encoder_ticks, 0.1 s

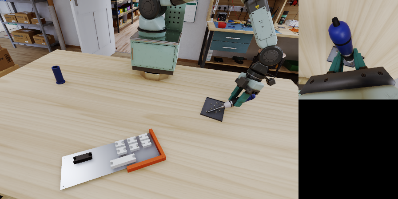R joints -76 65 -16 81 3 46 130, 257 426 815, 12 -26 -96, 90 43 0, 32. Camera 897 161 1247, -77 -16 -61, -23 97 3
1186,2783,1867,2973,2080,2576,3522,32

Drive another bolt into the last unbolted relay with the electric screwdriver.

1195,2775,1871,2991,2082,2557,3511,0
